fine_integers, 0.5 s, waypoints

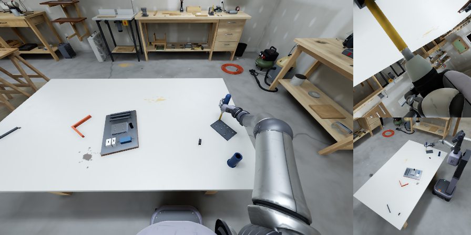R 717 -319 899, 97 -21 -8, 20 96 -18, 0, tips 14 55 98, 17 60 104, 4 33 101, -10 48 102. Base. Head 0 50. Camera 129 -2 1435, 65 0 -76, 0 -100 0
71682,-31858,89933,290,16554,-3004,0,1376,5451,9809,1726,6039,10445,407,3266,10119,-1037,4755,10197,0,0,0,-11,8655

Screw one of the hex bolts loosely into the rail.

71328,-31668,91088,109,16586,-2904,0,1597,7016,8817,1745,5474,10374,519,2752,9878,-1039,4779,10185,-17,-4,0,-4,8655
